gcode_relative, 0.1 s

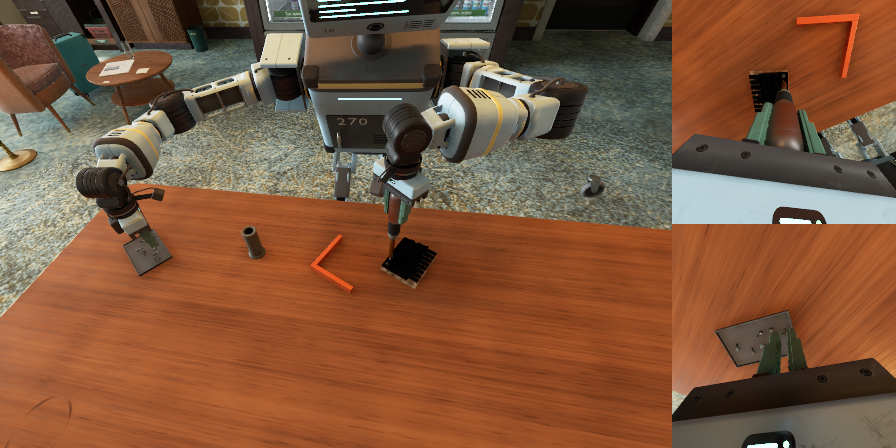R 522 -569 79, -1 3 -100, 71 71 2, 11. L 502 73 204, 0 0 -100, -73 -69 0, 34. Base. Camera 997 17 717, -66 -11 -74, -10 99 -5

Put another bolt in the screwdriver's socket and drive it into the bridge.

T1 G91 G1 X-0.3 Y-9.6 Z-12.1 A-0.3 B-0.1 C0.0 S10.7
T2 G91 G1 X0.0 Y0.0 Z0.0 A0.0 B0.0 C0.0 S0.0
